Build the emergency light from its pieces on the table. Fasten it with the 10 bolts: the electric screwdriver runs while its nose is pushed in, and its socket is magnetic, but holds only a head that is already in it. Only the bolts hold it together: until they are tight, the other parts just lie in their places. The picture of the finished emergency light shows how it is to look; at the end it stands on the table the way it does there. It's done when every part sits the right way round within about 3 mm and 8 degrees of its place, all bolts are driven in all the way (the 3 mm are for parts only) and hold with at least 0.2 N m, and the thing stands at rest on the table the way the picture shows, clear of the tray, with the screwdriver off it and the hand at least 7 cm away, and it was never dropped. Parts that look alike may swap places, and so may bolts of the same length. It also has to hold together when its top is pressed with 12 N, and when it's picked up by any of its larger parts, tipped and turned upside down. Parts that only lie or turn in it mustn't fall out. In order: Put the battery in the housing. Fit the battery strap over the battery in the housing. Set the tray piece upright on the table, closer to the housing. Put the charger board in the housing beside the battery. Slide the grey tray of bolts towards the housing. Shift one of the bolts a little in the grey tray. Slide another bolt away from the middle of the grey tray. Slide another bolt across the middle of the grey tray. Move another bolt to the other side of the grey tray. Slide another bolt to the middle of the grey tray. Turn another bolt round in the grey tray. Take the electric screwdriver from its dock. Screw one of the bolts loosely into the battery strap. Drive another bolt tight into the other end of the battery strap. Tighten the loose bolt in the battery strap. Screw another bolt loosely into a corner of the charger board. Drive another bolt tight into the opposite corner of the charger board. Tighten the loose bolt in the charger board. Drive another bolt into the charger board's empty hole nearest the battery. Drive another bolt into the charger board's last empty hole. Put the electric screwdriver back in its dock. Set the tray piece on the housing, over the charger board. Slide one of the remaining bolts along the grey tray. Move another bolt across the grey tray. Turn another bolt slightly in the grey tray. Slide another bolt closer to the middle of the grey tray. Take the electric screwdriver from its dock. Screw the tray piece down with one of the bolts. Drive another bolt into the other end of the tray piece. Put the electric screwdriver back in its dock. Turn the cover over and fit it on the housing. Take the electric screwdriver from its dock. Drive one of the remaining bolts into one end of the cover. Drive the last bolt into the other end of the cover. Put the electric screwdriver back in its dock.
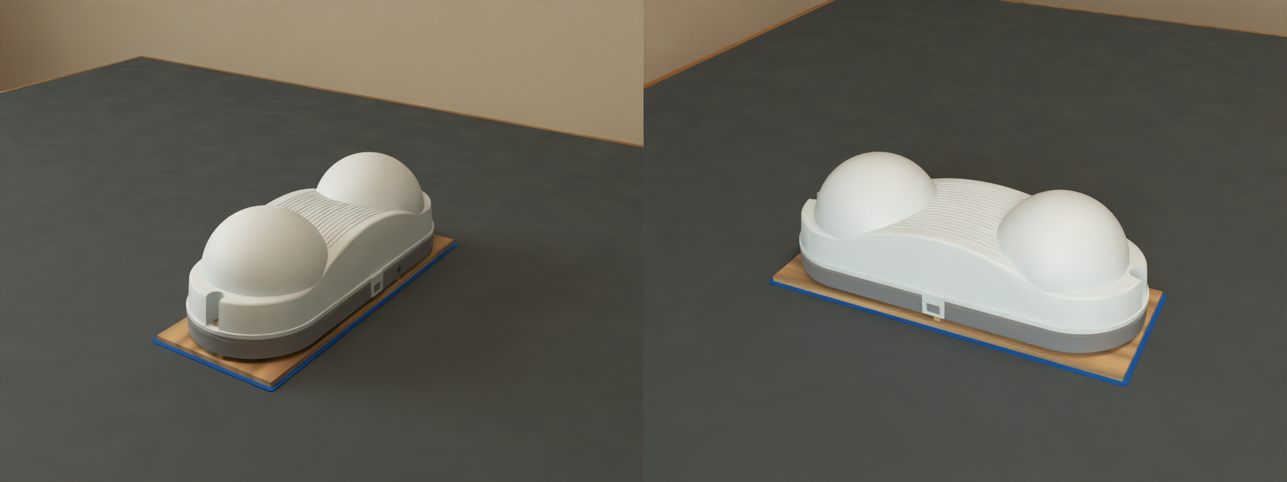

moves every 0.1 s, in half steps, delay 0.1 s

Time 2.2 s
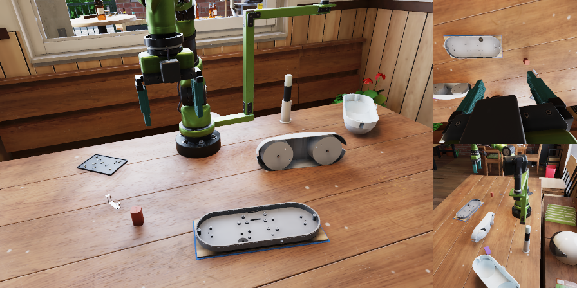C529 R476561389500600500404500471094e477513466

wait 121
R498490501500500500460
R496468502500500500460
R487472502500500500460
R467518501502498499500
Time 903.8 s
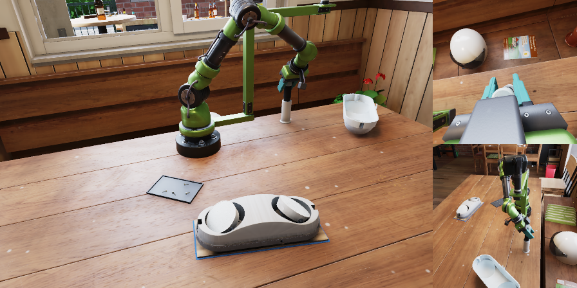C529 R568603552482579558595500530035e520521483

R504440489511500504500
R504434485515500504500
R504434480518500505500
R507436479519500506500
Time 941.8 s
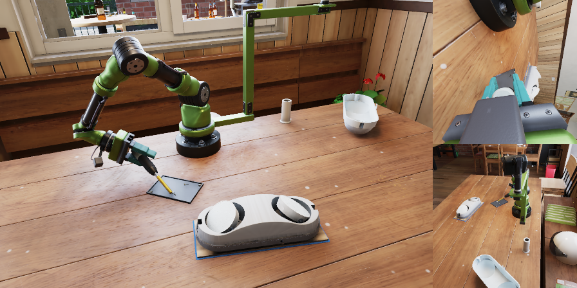C529 R444625453588547494547412489035e444540443

R511498490
R512500488
R511500486
R508500485500496500500
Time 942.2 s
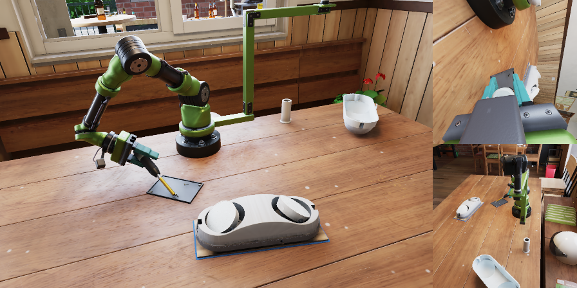C529 R446625450588547494547412489035e446539442

R505498482501492502500
R501498479501488502500
R500500478500486500500
R504500480500488500500
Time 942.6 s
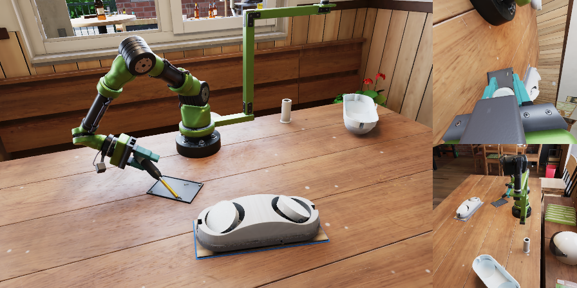C529 R447625446588548501548413493035e449539441

R508500485500494500500
R512500488
R514500488
R513500489
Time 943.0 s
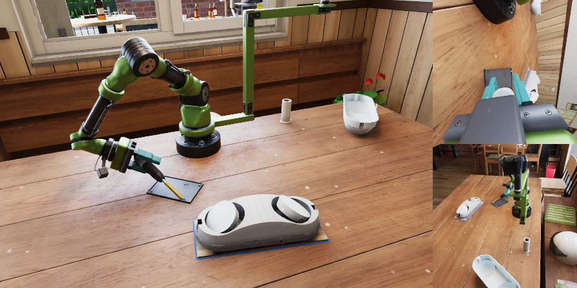C529 R450625443588547506547412495035e451540439

R509500491
R507498492
R505498493499502503500
R499500489496496504500
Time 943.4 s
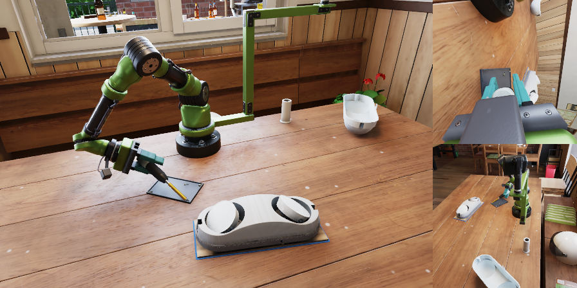C529 R452625442588547507548412495035e453539439

R495502485491488504500
R496502487487486509500
R497504490480490514500
R499506494474490515500
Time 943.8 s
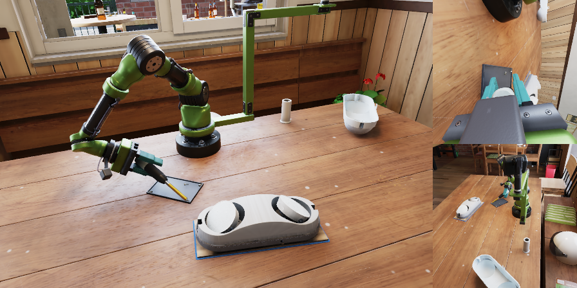C529 R451625440584553512553415506035e455539439

R498506492470488517500
R498506492470488520500
R496506493467488519500
R496506491467486519500
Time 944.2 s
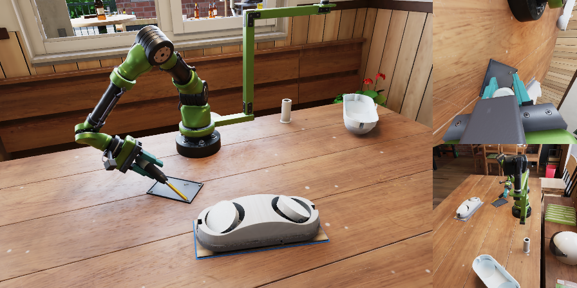C529 R450627440574566509562427528035e460534441

R496504488467486519500
R497504490469488518500
R497504490470488517500
R497502490479494511500
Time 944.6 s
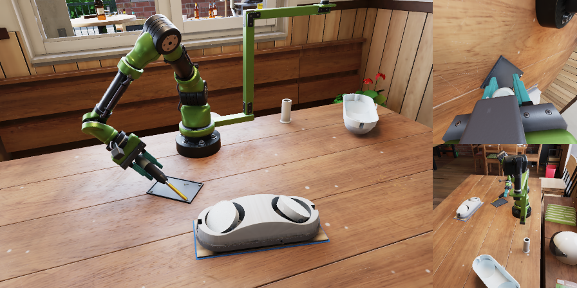C529 R448628439563578502566445551035e465528445

R501500493
hold
hold
hold
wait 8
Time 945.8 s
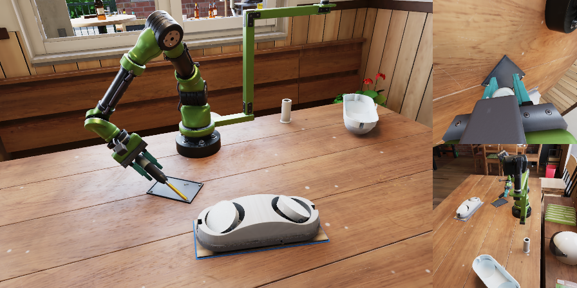C529 R448628439560580500567450556035e467526447

R500500491487498504500
R498502487475492512500
R496502487470488517500
R496500487469488518500
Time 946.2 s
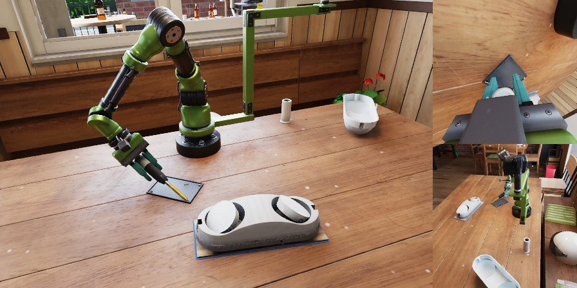C529 R447629438555584495566461564035e468524449

R496500487467488519500
R496500487467488519500
R496500487467488519500
R497498486469488518500
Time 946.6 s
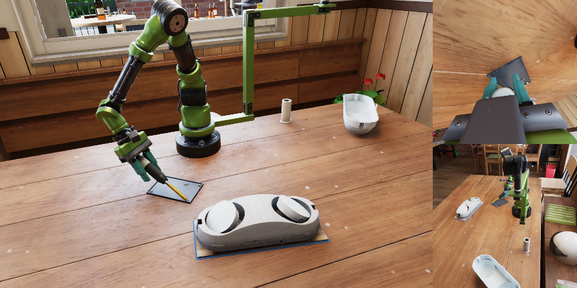C529 R446629437543589483560486579035e470519456

R499498489477494512500
R500500496489500505500
R500500496
hold
